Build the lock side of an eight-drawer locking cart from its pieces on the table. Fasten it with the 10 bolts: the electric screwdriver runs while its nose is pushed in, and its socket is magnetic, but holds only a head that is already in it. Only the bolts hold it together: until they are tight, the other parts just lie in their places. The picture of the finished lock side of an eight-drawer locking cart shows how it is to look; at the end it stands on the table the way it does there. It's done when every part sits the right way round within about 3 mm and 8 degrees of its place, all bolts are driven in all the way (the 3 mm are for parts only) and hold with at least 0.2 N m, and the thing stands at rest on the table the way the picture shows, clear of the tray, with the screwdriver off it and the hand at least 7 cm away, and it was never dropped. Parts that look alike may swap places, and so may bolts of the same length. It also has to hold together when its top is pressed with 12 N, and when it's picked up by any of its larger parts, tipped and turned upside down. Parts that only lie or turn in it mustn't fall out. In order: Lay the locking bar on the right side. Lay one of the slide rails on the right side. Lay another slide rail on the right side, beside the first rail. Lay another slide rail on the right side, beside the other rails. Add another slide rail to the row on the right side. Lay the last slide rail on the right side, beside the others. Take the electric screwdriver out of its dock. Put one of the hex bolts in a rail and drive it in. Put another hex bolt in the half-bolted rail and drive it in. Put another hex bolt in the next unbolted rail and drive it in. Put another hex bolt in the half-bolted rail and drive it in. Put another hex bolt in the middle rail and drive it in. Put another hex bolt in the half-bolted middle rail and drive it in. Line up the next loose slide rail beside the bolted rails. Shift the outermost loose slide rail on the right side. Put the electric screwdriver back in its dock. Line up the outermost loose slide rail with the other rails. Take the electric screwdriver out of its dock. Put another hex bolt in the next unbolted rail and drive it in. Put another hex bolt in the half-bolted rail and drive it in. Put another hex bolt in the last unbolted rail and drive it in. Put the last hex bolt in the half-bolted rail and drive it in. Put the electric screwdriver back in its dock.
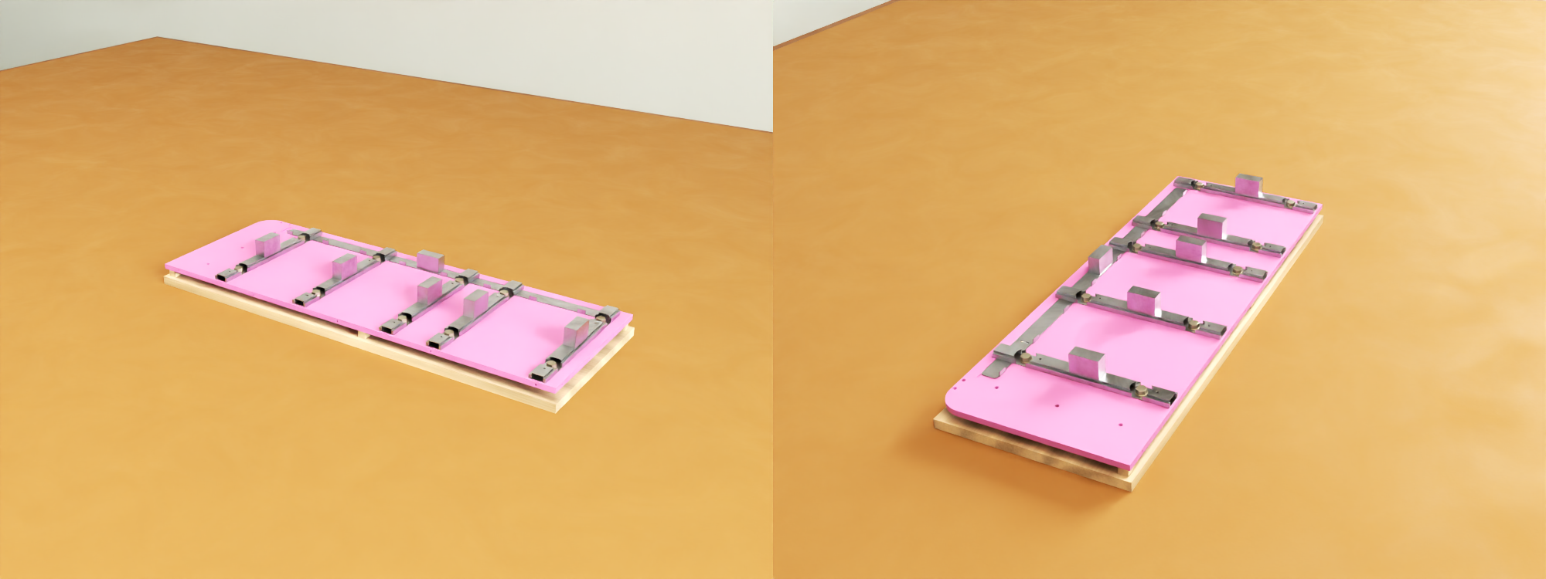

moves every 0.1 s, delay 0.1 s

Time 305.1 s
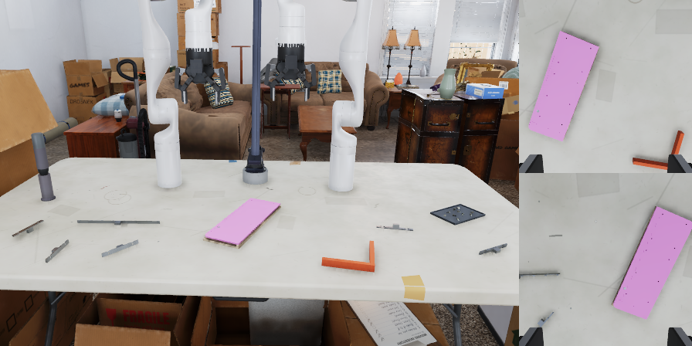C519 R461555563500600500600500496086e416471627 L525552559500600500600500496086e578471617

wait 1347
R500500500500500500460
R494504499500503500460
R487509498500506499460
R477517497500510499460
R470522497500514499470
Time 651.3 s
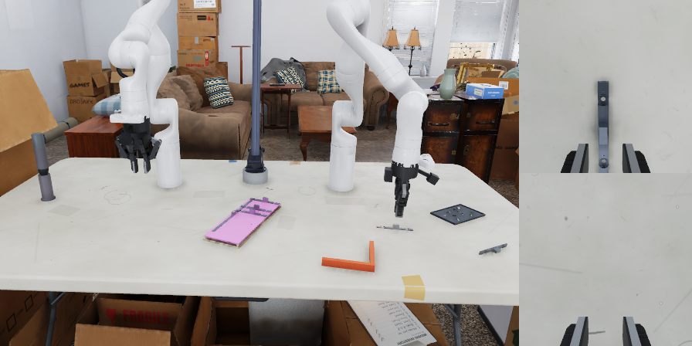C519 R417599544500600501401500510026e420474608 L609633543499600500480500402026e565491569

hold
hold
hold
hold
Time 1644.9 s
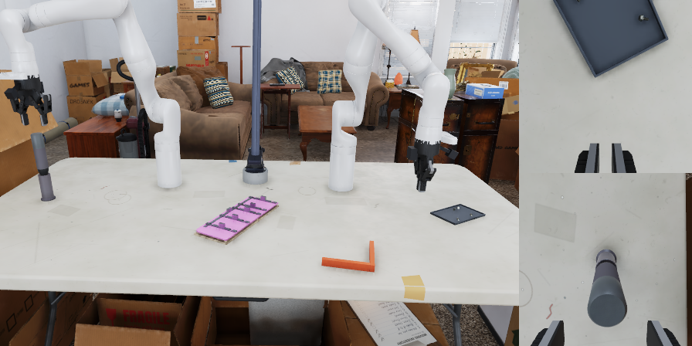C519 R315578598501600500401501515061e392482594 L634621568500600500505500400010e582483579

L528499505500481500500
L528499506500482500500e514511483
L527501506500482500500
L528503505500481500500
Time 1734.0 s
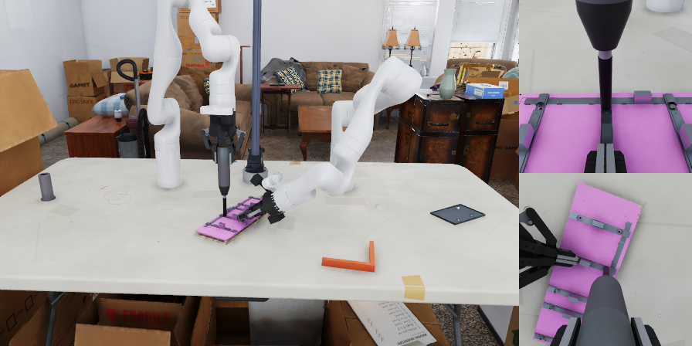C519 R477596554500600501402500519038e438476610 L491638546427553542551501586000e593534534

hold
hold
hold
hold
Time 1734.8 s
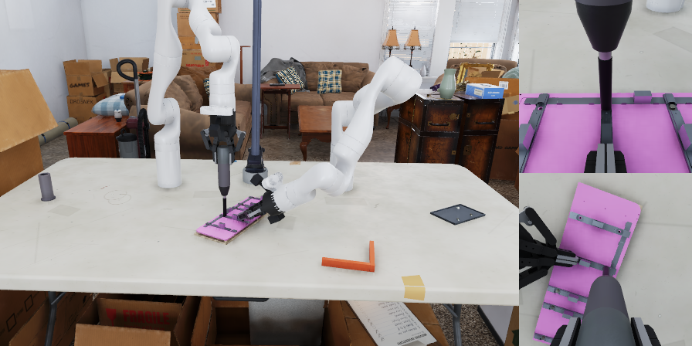C519 R477596554500600501402500518038e438476610 L491638546427553542551501586000e593534534

hold
hold
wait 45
R500503500
R500500500
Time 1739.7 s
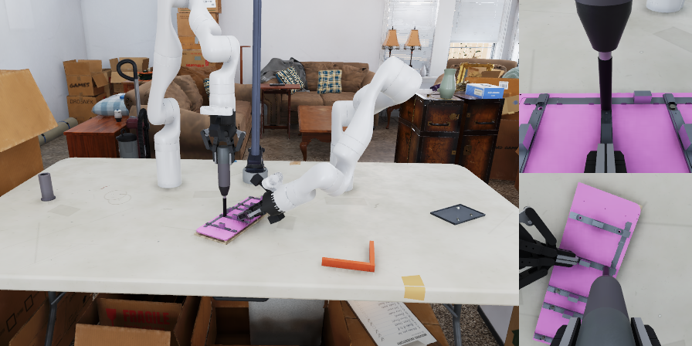C519 R477596554500600501402500519038e438476610 L491638546427553542551501586000e593534534

R500497500
R500495501
R500493501
R500489501
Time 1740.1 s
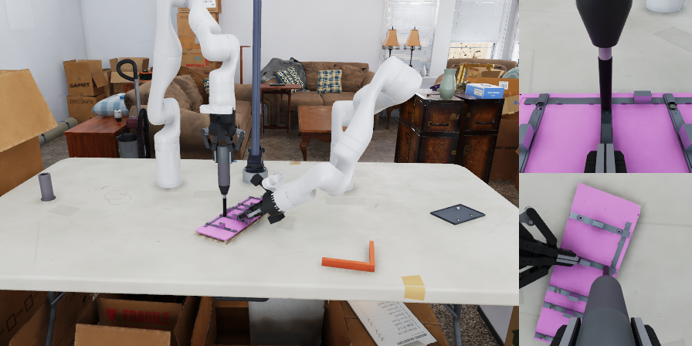C519 R477595555500600500402500519038e437476611 L491638546427553542551501586000e593534534

R501486501 L502507499500500498509
R501488502 L501502499
R502489503 L501496499
R501492503 L505486497499499499500
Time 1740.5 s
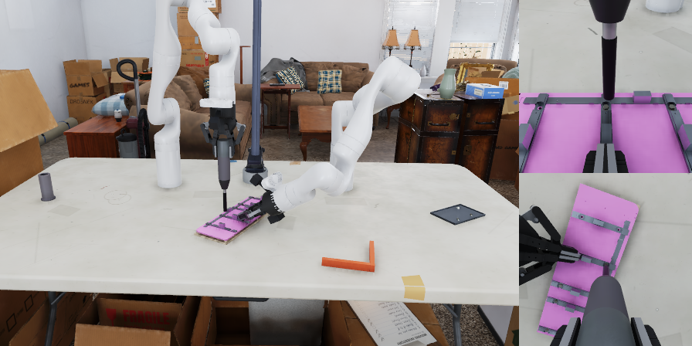C519 R477590556500600501402500519038e436475613 L491637546427554543551500586006e593533535

L511477495500499499514
L521475488504496495504
L530478485509494491500
L539481486510492488500
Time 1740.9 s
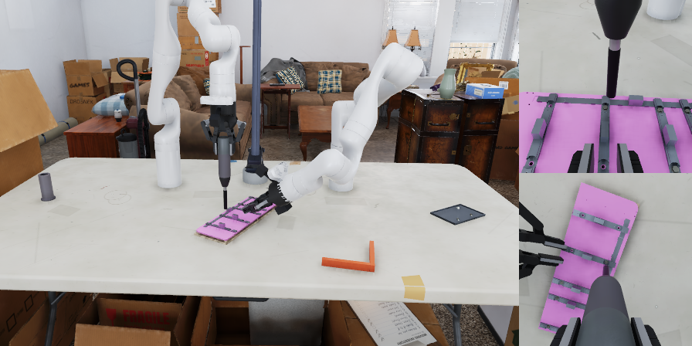C519 R477589556500600501402500519038e436475613 L499628542429556542545492589009e595523540

L544485493511491487500
L547490500511491487500
L548494506511491487500e505477518
L548497510511490487500
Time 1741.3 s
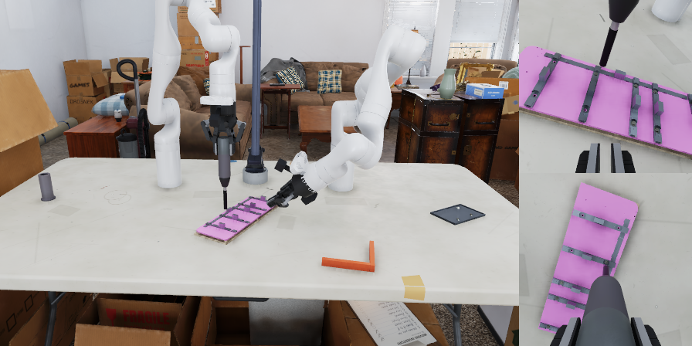C519 R477589556500600501402500519038e436475613 L516623541434562542532473591009e597514547

L547498512510490487500
L547500513510490487500
L546499513510489487500
L546500514510489487500
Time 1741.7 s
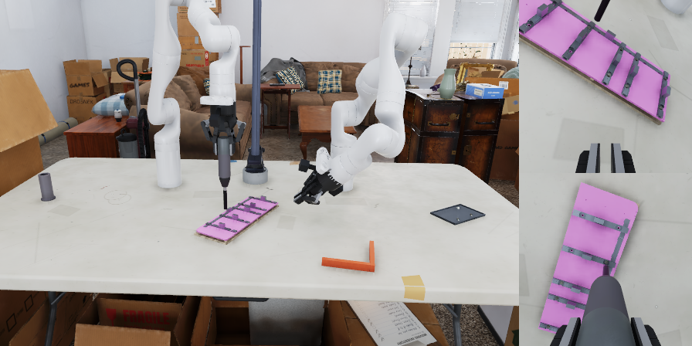C519 R477589556500600501402500519038e436475613 L535623546439568541511456589009e600505554

L546499514509489487500
L546499513509489487500
L547498512508489487500e500487514
L547499512508489487500
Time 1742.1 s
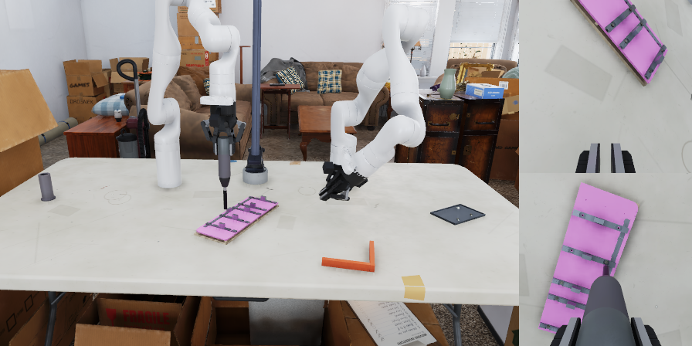C519 R477589556500600501402500519038e436475613 L558622552446573541484443581009e603498563

L548499511508488487500
L548501512508488487500
L547501513507487487500
L547500513507487487500
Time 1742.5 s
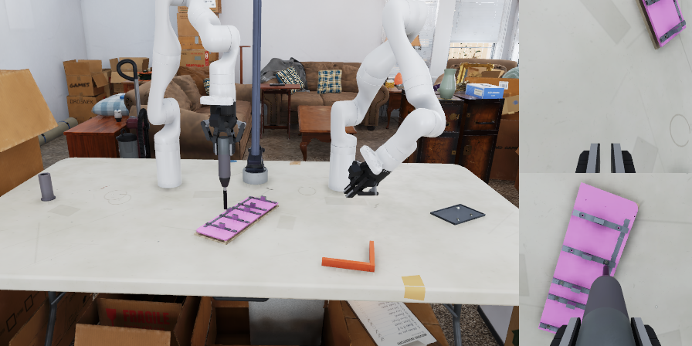C519 R477589556500600501402500519038e436475613 L578622557452578539459440569009e605494568

L547498512507487487500
L548498512507487488500
L548498512506487488500
L547499511506487487500e501498503
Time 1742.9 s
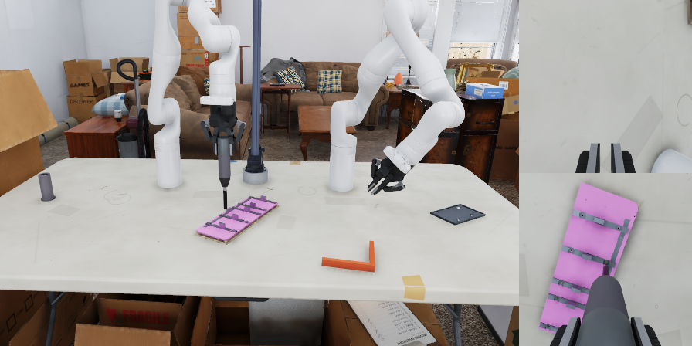C519 R477589556500600501402500519038e436475613 L598622563458582538436443552009e607492572

L546499511506487487500
L545500510505487488500
L545499510505486488500
L546499511505486487500
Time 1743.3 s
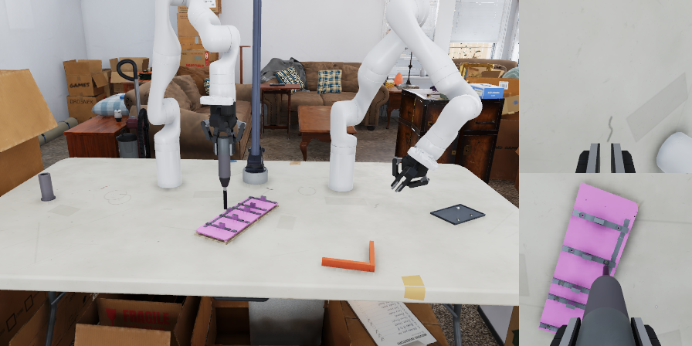C519 R477589556500600501402500519038e436475613 L618621567466586537418453533009e609492573

L546499513504486487500
L546498513504486488500
L546498512503485488500
L547499513503485488500e507505497
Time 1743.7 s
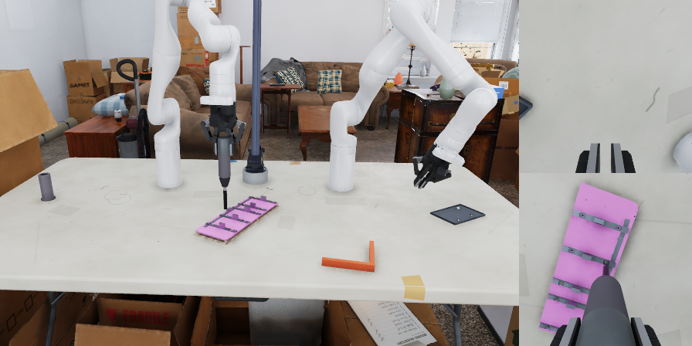C519 R477589556500600501402500519038e436475613 L637620573473589536406467512009e612492574

L549499513503485488500
L548500513503485488500
L547503512502485488500
L544510512502485488500
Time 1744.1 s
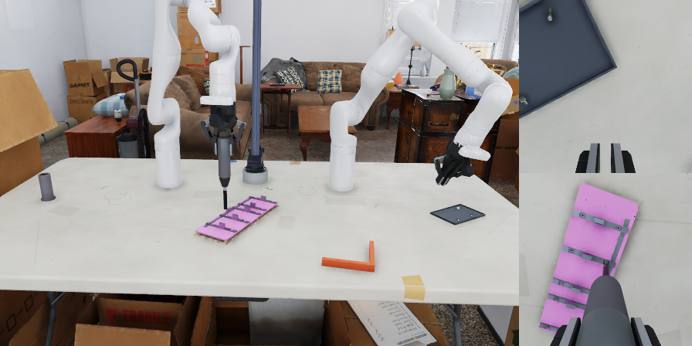C519 R477589556500600501402500519038e436475613 L658621578481592534402484489009e617495573

L540517511501485489500
L528527507501486490500
L515533504501488491500
L504534500500494494500
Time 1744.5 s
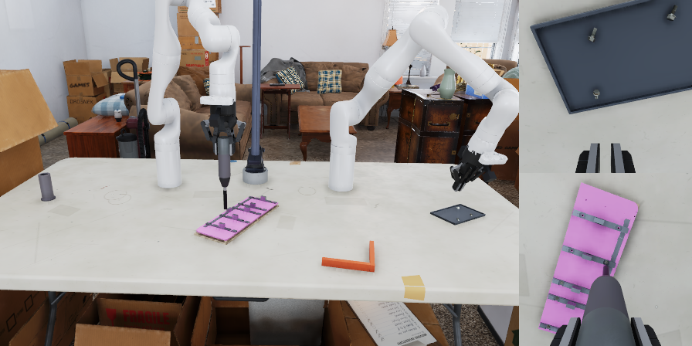C519 R477589556500600501402500519038e436475613 L670629582486594532405496470009e623500570

L501527500
L499515499
L499505500
hold
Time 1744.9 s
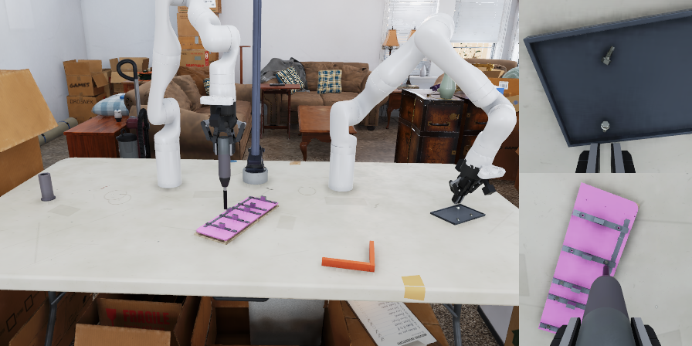C519 R477589556500600501402500519038e436475613 L670638582488594532406500467009e626506565

hold
hold
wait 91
L500501499499500500505
L501502498493502498500
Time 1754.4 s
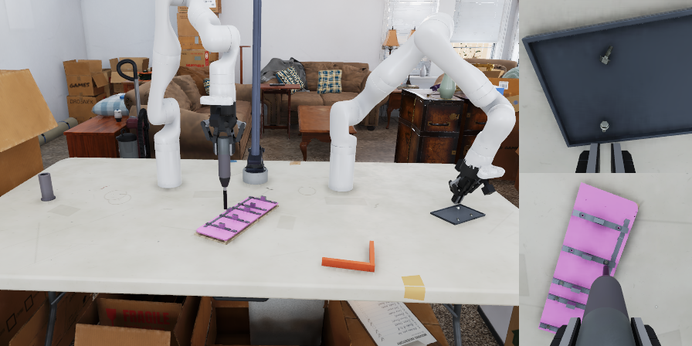C519 R477589556500600501402500519038e436475613 L670638582489594531406500467009e626505566

L502504496487503497500
L502503495484504496500
L501503495484505495500
L502502496484505495497
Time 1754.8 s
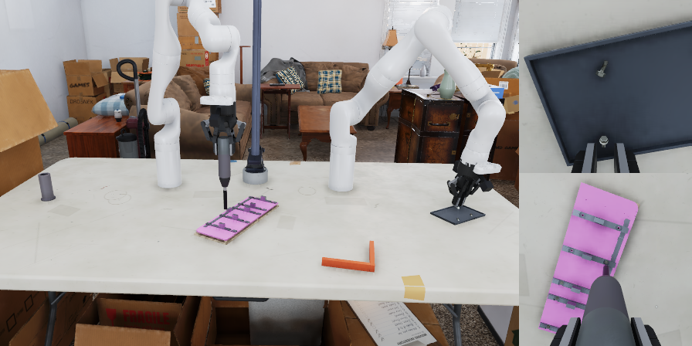C519 R477589556500600501402500519038e436475613 L671640580494599515404499472014e627500574

L501502497486504496500
L501503498491502497500
L500504499
L500504500
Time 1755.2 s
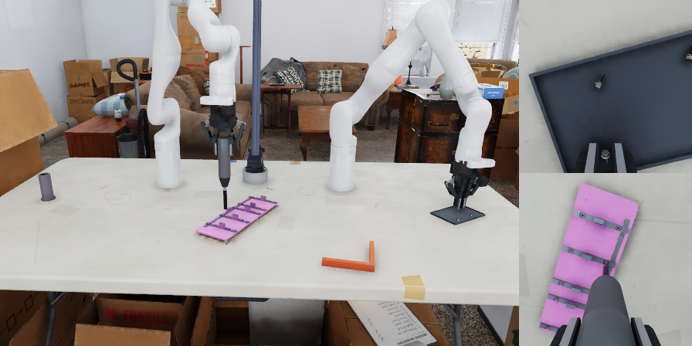C519 R477589556500600501402500519038e436475613 L671641579500600500403500477010e631494587

L500504500500500500500
hold
hold
hold
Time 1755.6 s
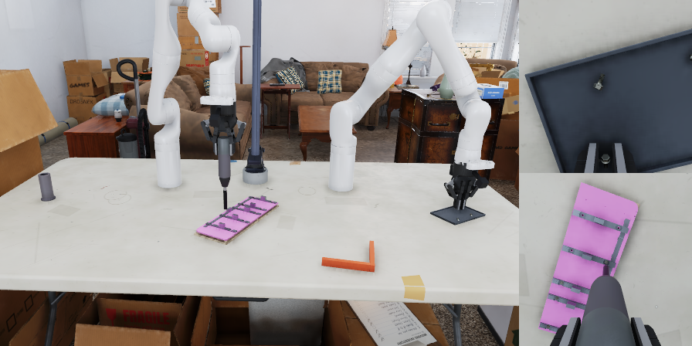C519 R477589556500600501402500519038e436475613 L671642579500600500403500477010e632495587

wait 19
L500500500500500500497
L500500500500500500504
hold
L500500500500500500506
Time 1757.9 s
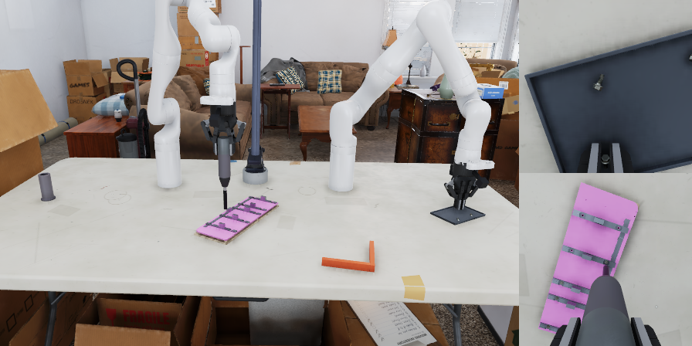C519 R477589556500600501402500519038e436475613 L671642579500600500403500477007e632495587

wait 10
L500499500
L500497500
L501494498
L503493494
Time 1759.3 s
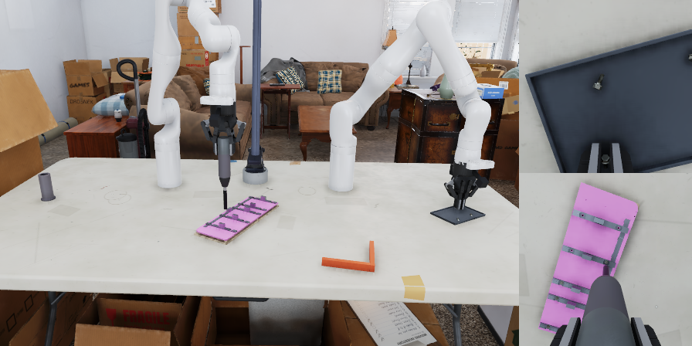C519 R477589556500600501402500519038e436475613 L671642579500600500403500476006e632494587

L505494491
L505498491
L504503493
L502506495
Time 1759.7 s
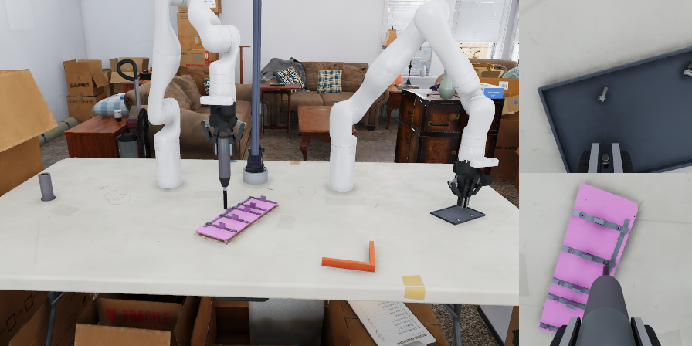C519 R477589556500600501402500519038e436475613 L673640576500600500403500476006e631495585

L500506498e502504494
L500505500
hold
L500502500
